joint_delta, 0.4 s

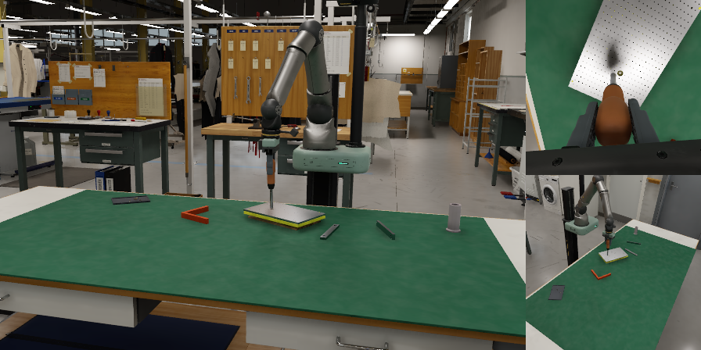R joints 2 29 -17 120 16 33 56, 460 -123 175, 1 1 -100, 100 6 1, 34. Torso joints 575. Base. Camera 2297 287 532, -95 -23 -20, -24 97 1

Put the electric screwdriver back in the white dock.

R498496499500496505498466
